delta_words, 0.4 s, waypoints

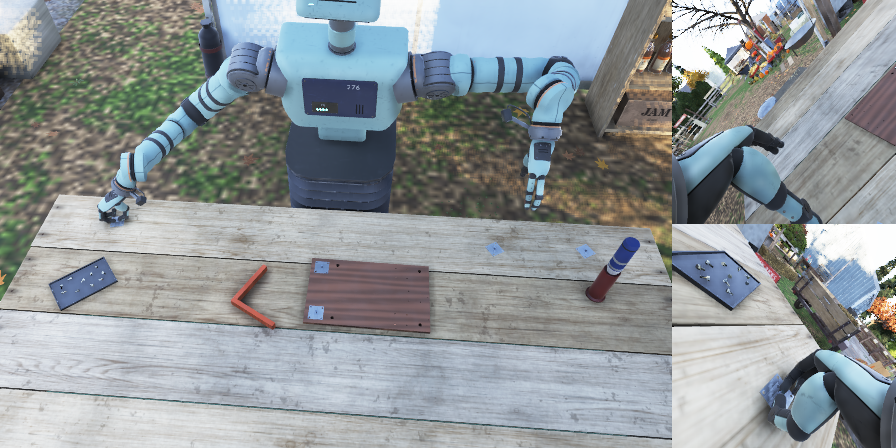R -627 1147 955, -1 100 -1, -96 -1 -29, 0, tips 14 30 90, 16 46 91, 5 37 60. L 420 841 792, 0 100 0, 9 0 100, 81, tips 13 10 103, 18 -89 104, 3 -89 105. Base. Camera 1905, 0 77 64, 100 0 0

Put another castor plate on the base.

R up 4 tipaway 0t500501500i500500500m500500499 L right 0
